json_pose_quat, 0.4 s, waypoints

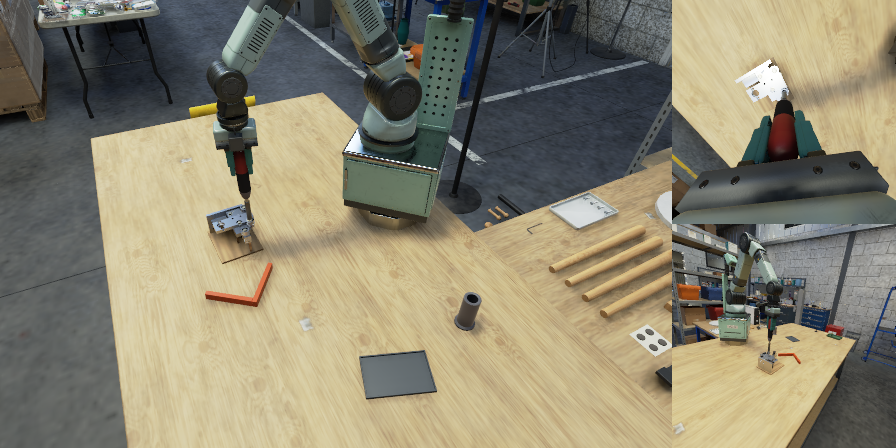R 268 -333 247, -2 -1 -100, -50 86 0, 31. Camera 1030 166 841, -71 -24 -66, -32 95 1
{"arm": {"position": [0.268, -0.333, 0.247], "rotation": [0.012, 0.261, -0.965, 0.002], "gripper": 0.031}}

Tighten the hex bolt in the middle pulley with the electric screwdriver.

{"arm": {"gripper": 0.000}}
